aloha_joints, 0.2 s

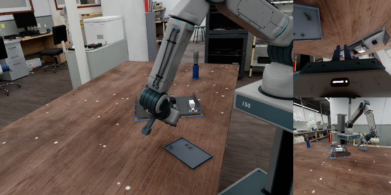R joints 14 51 -1 104 -37 60 -6, 422 -219 57, -54 -41 -73, 41 -89 19, 11. Torso joints 524. Base. Camera 864 394 497, -45 -80 -40, -85 52 -7
[0.243, 0.891, -0.019, 1.822, -0.648, 1.048, -0.108, 0.10, 0.524, 0.000, 0.000, 0.000]

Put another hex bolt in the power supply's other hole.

[0.177, 0.899, -0.012, 1.854, -0.715, 1.065, -0.140, 0.10, 0.524, 0.000, 0.000, 0.000]
